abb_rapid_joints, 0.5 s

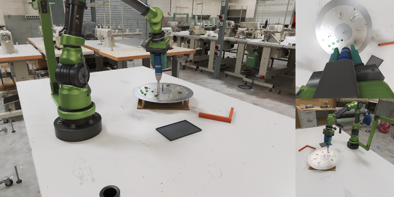R joints -39 8 -38 110 1 59 -57, 403 55 195, 24 15 -96, 54 -84 1, 38. Camera -172 -743 401, 51 79 -35, 84 -54 1
MoveAbsJ [-38.7,8.3,-37.9,110.4,1.5,58.5,-56.6], vmax, fine, tool0;
g_MoveTo 37.5;

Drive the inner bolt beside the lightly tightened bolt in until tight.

MoveAbsJ [-38.6,7.9,-37.9,109.9,0.9,59.8,-56.7], vmax, fine, tool0;
g_MoveTo 0.5;
